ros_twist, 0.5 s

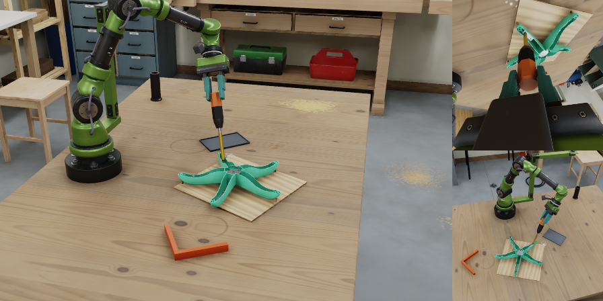R 340 189 206, 22 -54 -81, 97 6 22, 31. Camera 788 -1380 809, -23 87 -44, 97 25 -1

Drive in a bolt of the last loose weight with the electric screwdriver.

twist: {linear: {x: 0.004, y: -0.009, z: 0.046}, angular: {x: 0.02, y: 0.02, z: -0.01}}
gripper: {position: 0.021}
